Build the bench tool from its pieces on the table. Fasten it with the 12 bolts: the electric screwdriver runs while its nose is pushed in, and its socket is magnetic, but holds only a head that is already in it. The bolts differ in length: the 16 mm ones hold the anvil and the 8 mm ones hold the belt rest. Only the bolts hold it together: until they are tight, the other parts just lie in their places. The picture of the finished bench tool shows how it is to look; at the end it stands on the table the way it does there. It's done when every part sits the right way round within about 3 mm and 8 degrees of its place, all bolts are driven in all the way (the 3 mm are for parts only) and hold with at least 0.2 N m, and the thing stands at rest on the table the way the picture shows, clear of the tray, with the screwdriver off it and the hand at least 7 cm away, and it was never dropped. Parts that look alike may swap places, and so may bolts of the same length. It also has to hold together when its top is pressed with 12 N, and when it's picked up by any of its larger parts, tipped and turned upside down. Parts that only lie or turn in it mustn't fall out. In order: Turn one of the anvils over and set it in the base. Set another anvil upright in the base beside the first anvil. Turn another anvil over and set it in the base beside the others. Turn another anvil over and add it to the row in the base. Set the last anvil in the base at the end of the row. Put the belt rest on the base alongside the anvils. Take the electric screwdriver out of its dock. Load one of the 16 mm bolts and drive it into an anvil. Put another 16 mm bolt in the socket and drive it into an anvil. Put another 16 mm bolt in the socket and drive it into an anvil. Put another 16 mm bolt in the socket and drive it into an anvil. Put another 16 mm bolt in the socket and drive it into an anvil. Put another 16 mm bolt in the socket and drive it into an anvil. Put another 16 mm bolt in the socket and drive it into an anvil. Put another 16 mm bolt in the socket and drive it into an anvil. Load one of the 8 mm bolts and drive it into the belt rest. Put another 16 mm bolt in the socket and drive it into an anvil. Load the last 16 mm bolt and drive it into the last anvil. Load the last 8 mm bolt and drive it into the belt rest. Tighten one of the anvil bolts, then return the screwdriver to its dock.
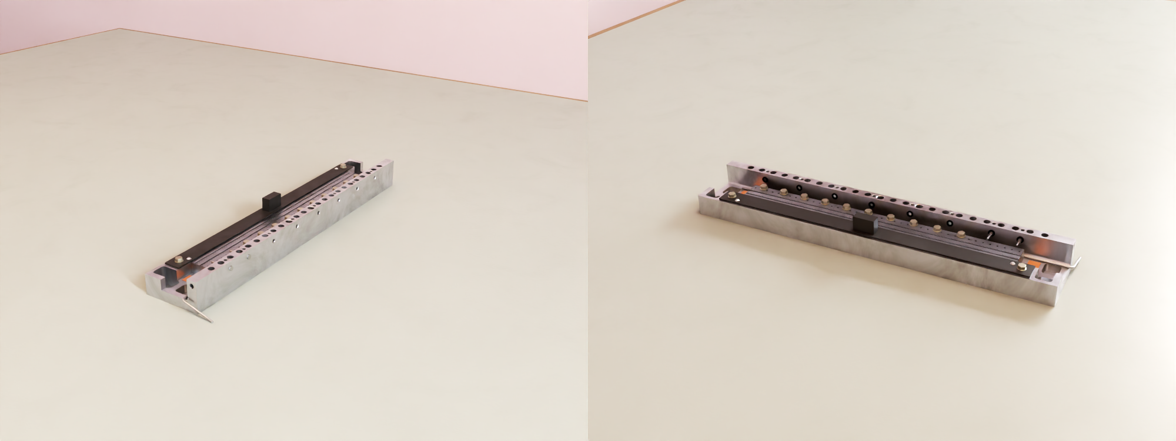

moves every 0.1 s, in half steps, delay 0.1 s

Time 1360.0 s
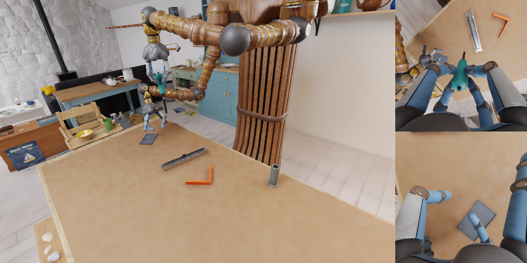C529 R417653551522592467407530521062t500458675i646500657m500538670r354500658e495615612 L447556500497600509582508443029t500523677i523496679m497474679r475502676e534511438

R463504526522504518500t500511493m500489494 Lt499471480
R463502526522504518500m500490498 Lt499471480r543500467
R463502526523504520500m500489499 Lt499471480
R463502526523506520500t500503500m500489500 Lt499471480
R464506524522506518500t500503500 Lt499471480
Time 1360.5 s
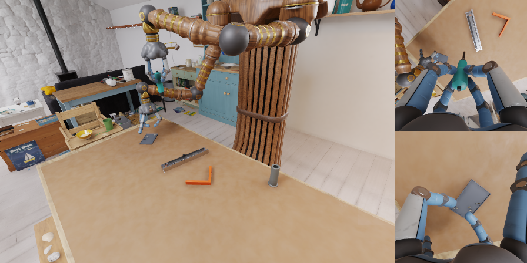C529 R405655559505599487405508529033t500472663i646500657m500525663r354500658e491615614 L446555500497600509582508443029t500523677i523496679m497474679r475502676e534511439

R468514521520504516500t500504500m500494500e485492507 Lt499471480
R475526518517502513500t500505500m500494500 Lt499471480
R488540511510502508500t500510500 Lt499471480
R500544502t500502499m500497498 Lt499471480i459502470
R504536499t500507495i497500502m500488491r504500503 Lt499471480
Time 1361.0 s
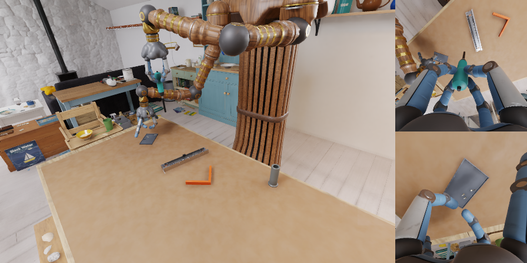C529 R396661565493600503406492532015t500480663i646500657m500514664r354500658e490614614 L446555500497600509582508443029t500523677i523496679m497474679r475502676e534511439

R504522499t500512490i494500505m500479483r507500506 Lt499471481
R504510501t500518486i493500506m500474477r508500506 Lt499471481
Rt500512491i492500506m500483485r508500506
R504498499t500510493i492500506m500486487r508500506
Rt500508495i492500506m500488490r508500505
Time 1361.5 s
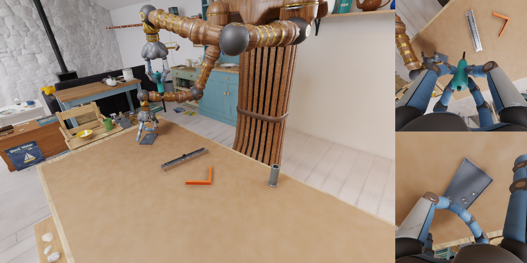C529 R397667565492600503406492532000t500489657i639500664m500503656r363500664e492615613 L446555500497600509582508443029t500523677i523496679m497474679r476502676e534511439

Rt500506497i492500505m500491493r508500505 Lt499471480
Rt500505498i492500505m500492494r508500505 Lt499471480r543499467
Rt500504498i492500505m500494495r508500505 Lt499471480
Rt500499504i512500491m500509506r485500489 Lt499471480
Ri519500486r481500487 Lt499471480
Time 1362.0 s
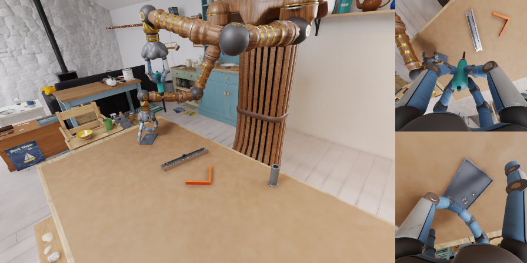C529 R397667564492600503406492532000t500489659i626500672m500503657r375500672e492615613 L446555500497600509582508443029t500523677i523496679m497474679r476502676e534511439

Ri518500486r481500486 Lt499471480
Rt500500501 Lt499471480
Lt499471480r543500466
Rr499500499 Lt499471480
Lt499471480
